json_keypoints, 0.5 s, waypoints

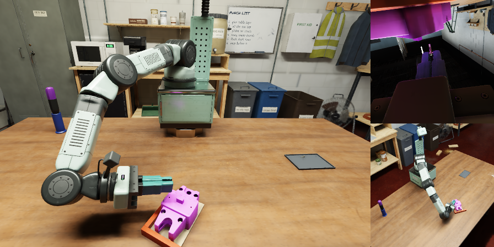R 516 -73 858, -18 97 -15, -98 -19 0, 6. Camera 877 -56 1187, -91 6 -41, 5 100 3
{"arm": {"points": [538.4, -189.5, 875.7, 529.3, -70.5, 857.8, 503.7, -75.3, 857.7]}}

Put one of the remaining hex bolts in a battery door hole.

{"arm": {"points": [539.3, -192.2, 862.9, 528.2, -73.5, 845.5, 508.1, -77.2, 845.4]}}
